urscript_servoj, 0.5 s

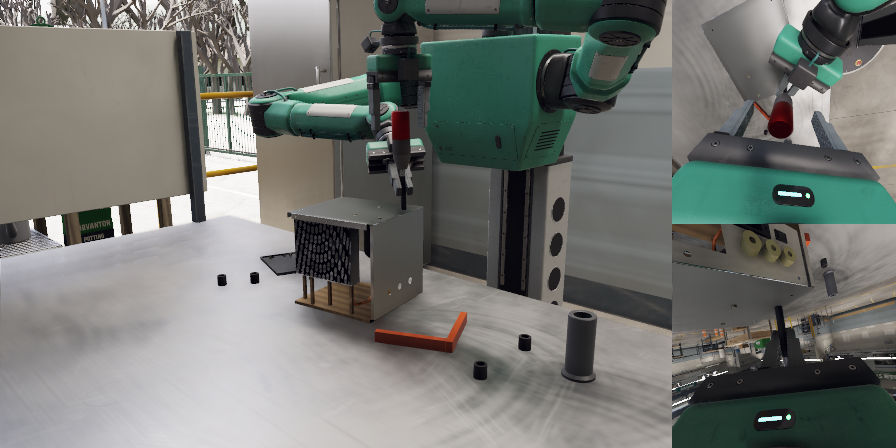R joints 80 25 -93 124 -153 52 -113, 506 109 231, 51 69 -51, -79 61 4, 10. L joints 109 33 -90 109 -71 94 147, 504 97 353, -1 -1 -100, -94 33 0, 86. Torso joints 616. Camera 1343 865 438, -64 -73 -24, -75 67 -3
servoj([1.3978, 0.4428, -1.6272, 2.1640, -2.6640, 0.9110, -1.9657]) # right
rq_move(232) # right
servoj([1.9081, 0.5795, -1.5795, 1.9050, -1.2442, 1.6397, 2.5684]) # left
rq_move(55) # left
set_torso([0.616])

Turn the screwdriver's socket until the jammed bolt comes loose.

servoj([1.5081, 0.4909, -1.7240, 2.0982, -2.4465, 0.5832, -2.2069]) # right
rq_move(255) # right
servoj([1.9080, 0.5805, -1.5795, 1.9050, -1.2443, 1.6397, 2.5675]) # left
